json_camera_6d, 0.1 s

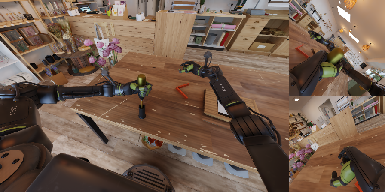R 242 -196 675, -82 0 57, 43 -66 62, 32, tips 16 15 108, 16 79 109, 6 44 74, -10 40 66, -21 39 60. L 28 -15 412, 69 46 -55, -70 61 -37, 0, tips 36 -63 102, 20 -35 71, 6 -33 71, -9 -30 66, -21 -28 66. Base. Head 17 47. Camera 545, 0 -68 -73
{"right": {"position": [0.242, -0.196, 0.675], "rotation": [-0.379, -0.752, -0.540, 0.426, -0.659, 0.619], "gripper": 0.032, "thumb": [0.016, 0.015, 0.108], "index": [0.016, 0.079, 0.109], "middle": [0.006, 0.044, 0.074], "ring": [-0.010, 0.040, 0.066], "little": [-0.021, 0.039, 0.060]}, "left": {"position": [0.028, -0.015, 0.412], "rotation": [-0.161, -0.645, -0.747, -0.701, 0.607, -0.374], "gripper": 0.000, "thumb": [0.036, -0.063, 0.102], "index": [0.020, -0.035, 0.071], "middle": [0.006, -0.033, 0.071], "ring": [-0.009, -0.030, 0.066], "little": [-0.021, -0.028, 0.066]}, "base": [0.000, 0.000, 0.000], "head": [0.294, 0.816]}

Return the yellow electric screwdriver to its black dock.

{"right": {"position": [0.242, -0.196, 0.675], "rotation": [-0.378, -0.752, -0.540, 0.426, -0.660, 0.619], "gripper": 0.032, "thumb": [0.016, 0.014, 0.108], "index": [0.016, 0.079, 0.109], "middle": [0.006, 0.044, 0.075], "ring": [-0.010, 0.040, 0.065], "little": [-0.022, 0.039, 0.059]}, "left": {"position": [0.029, 0.000, 0.427], "rotation": [-0.155, -0.642, -0.751, -0.702, 0.606, -0.373], "gripper": 0.000, "thumb": [0.035, -0.066, 0.101], "index": [0.021, -0.043, 0.055], "middle": [0.005, -0.046, 0.059], "ring": [-0.011, -0.044, 0.054], "little": [-0.021, -0.039, 0.047]}, "base": [0.000, 0.000, 0.000], "head": [0.292, 0.816]}
